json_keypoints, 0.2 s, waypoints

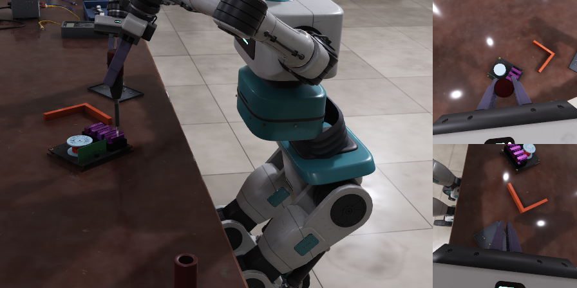R 459 -260 75, 15 47 -87, 99 -9 12, 8. L 487 100 200, 41 -11 -91, -24 -97 0, 38. Base. Camera 589 1675 758, -20 -88 -42, -98 21 4
{"right": {"points": [440.4, -315.7, 179.6, 444.8, -258.4, 73.3, 472.4, -261.1, 76.6]}, "left": {"points": [438.3, 113.2, 308.8, 479.9, 72.6, 199.9, 494.0, 128.3, 199.7]}, "base": [0.0, 0.0, 0.000]}

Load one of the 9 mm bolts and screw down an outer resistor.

{"right": {"points": [459.9, -339.5, 192.5, 454.9, -315.2, 74.2, 483.8, -315.4, 76.5]}, "left": {"points": [438.6, 113.8, 303.1, 481.2, 79.3, 193.9, 492.3, 123.4, 193.8]}}
